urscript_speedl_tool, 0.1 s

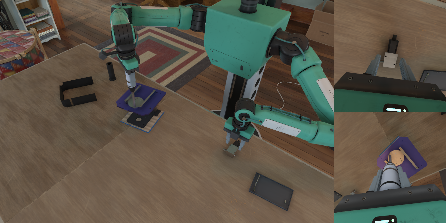R -164 602 796, 0 100 1, -48 -1 88, 36. L 280 829 630, 0 100 0, 79 0 -61, 50. Base. Camera 883, -1 70 71, 100 2 0

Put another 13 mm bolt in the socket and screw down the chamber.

speedl(in_tool([0.004, -0.002, 0.002, 0.00, 0.00, 0.00]), a=5) # right
rq_move(194) # right
speedl(in_tool([0.000, 0.000, 0.000, 0.00, 0.00, 0.00]), a=5) # left
rq_move(140) # left
set_base([0.000, 0.000, 0.00])
